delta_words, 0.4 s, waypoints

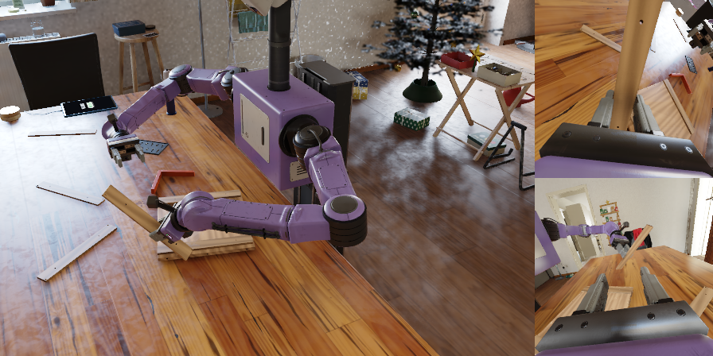R -417 771 1383, 44 0 -90, -90 0 -44, 57. L -283 819 1093, -59 63 50, 39 -32 86, 36. Base. Camera 987, 0 52 86, 100 0 0

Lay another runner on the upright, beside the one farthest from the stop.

R right 3 up 5 near 5 L left 32 up 24 away 68 tipaway 8 cw 16 tipleft 22 close 10 B500500500
